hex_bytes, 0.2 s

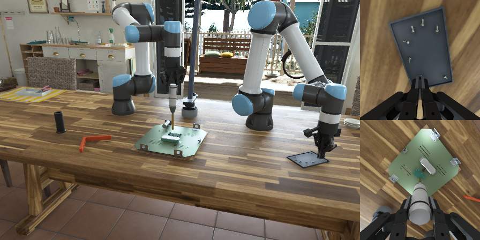R -32 319 1230, 0 100 -1, -88 -1 -47, 35. L 612 542 1008, 0 100 0, -13 0 99, 2. Camera 1338, 0 37 93, 100 -1 0

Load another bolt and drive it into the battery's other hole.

75E815800800800801BB5804800800800800801FFF
